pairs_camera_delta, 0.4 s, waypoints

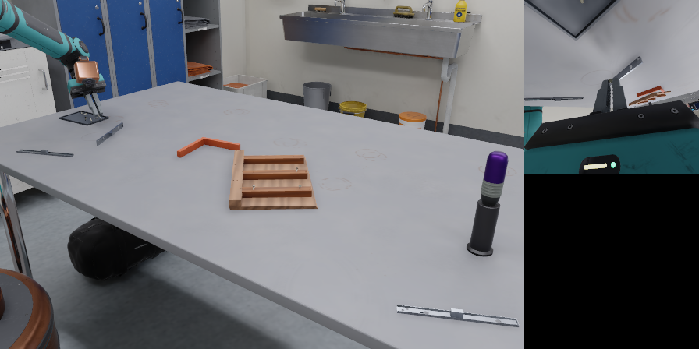R -539 -205 1621, 42 90 -14, 82 -30 50, 6. Base. Camera 526, -1 -91 -41

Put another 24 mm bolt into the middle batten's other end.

position x=+122 y=+33 z=-96 rotation rx=+14.9 ry=-0.5 rz=+6.9 grip=-6 | base forward=+0 left=+0 turn_left=+0.0
